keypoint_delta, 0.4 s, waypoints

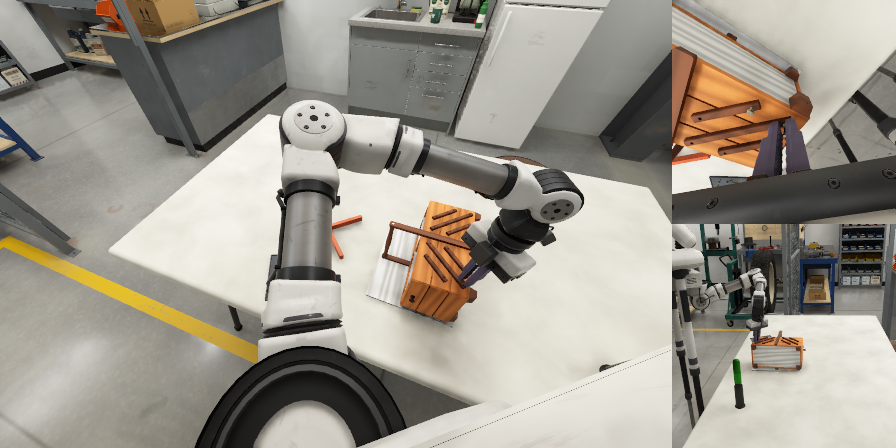R 279 481 266, -18 98 -8, 39 0 -92, 6. Base. Head -16 49. Camera 661, 0 76 65, 100 0 0

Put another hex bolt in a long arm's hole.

R534515515444479470441478479 B500500500 E500500
